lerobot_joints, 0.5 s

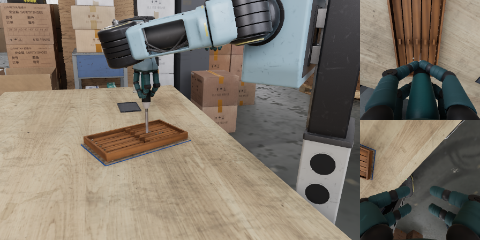R joints 76 79 -59 118 -84 106 -51, 395 -341 278, 0 0 -100, 1 -100 0, 30, tips 19 -23 109, 19 23 109, -19 23 109, -19 -23 109. L joints 75 22 -77 93 -103 97 47, 465 43 163, -2 0 -100, 93 -37 -1, 0, tips 21 5 129, 19 -8 130, -19 -3 128, -19 8 131. Torso joints 686. Base. Camera -132 851 411, 47 -82 -32, -86 -50 2
{"right_j1.pos": 76.5, "right_j2.pos": 78.9, "right_j3.pos": -59.4, "right_j4.pos": 117.7, "right_j5.pos": -84.2, "right_j6.pos": 106.5, "right_j7.pos": -51.4, "right_grip.pos": 27, "right_thumb_x.pos": 18.6, "right_thumb_y.pos": -23.2, "right_thumb_z.pos": 109.1, "right_index_x.pos": 18.6, "right_index_y.pos": 23.4, "right_index_z.pos": 109.3, "right_middle_x.pos": -18.6, "right_middle_y.pos": 22.9, "right_middle_z.pos": 108.9, "right_ring_x.pos": -18.6, "right_ring_y.pos": -23.3, "right_ring_z.pos": 109.0, "left_j1.pos": 74.9, "left_j2.pos": 22.5, "left_j3.pos": -77.2, "left_j4.pos": 93.0, "left_j5.pos": -103.0, "left_j6.pos": 97.4, "left_j7.pos": 46.6, "left_grip.pos": 0, "left_thumb_x.pos": 20.9, "left_thumb_y.pos": 5.2, "left_thumb_z.pos": 128.6, "left_index_x.pos": 18.6, "left_index_y.pos": -8.2, "left_index_z.pos": 130.3, "left_middle_x.pos": -18.6, "left_middle_y.pos": -2.9, "left_middle_z.pos": 128.5, "left_ring_x.pos": -18.6, "left_ring_y.pos": 8.4, "left_ring_z.pos": 130.8, "t1.pos": 686.3, "forward.pos": 0.0, "left.pos": 0.0, "turn_left.pos": 0.0}

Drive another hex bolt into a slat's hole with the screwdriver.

{"right_j1.pos": 76.5, "right_j2.pos": 79.0, "right_j3.pos": -59.4, "right_j4.pos": 117.7, "right_j5.pos": -84.2, "right_j6.pos": 106.4, "right_j7.pos": -51.4, "right_grip.pos": 27, "right_thumb_x.pos": 18.6, "right_thumb_y.pos": -23.5, "right_thumb_z.pos": 109.0, "right_index_x.pos": 18.6, "right_index_y.pos": 23.4, "right_index_z.pos": 109.3, "right_middle_x.pos": -18.6, "right_middle_y.pos": 23.0, "right_middle_z.pos": 108.7, "right_ring_x.pos": -18.6, "right_ring_y.pos": -23.4, "right_ring_z.pos": 108.9, "left_j1.pos": 76.5, "left_j2.pos": 22.3, "left_j3.pos": -76.0, "left_j4.pos": 93.4, "left_j5.pos": -101.5, "left_j6.pos": 99.2, "left_j7.pos": 47.2, "left_grip.pos": 0, "left_thumb_x.pos": 18.4, "left_thumb_y.pos": -0.7, "left_thumb_z.pos": 125.8, "left_index_x.pos": 18.6, "left_index_y.pos": 8.0, "left_index_z.pos": 121.9, "left_middle_x.pos": -18.6, "left_middle_y.pos": 7.8, "left_middle_z.pos": 122.2, "left_ring_x.pos": -18.6, "left_ring_y.pos": -9.0, "left_ring_z.pos": 122.5, "t1.pos": 686.4, "forward.pos": 0.0, "left.pos": 0.4, "turn_left.pos": 0.0}
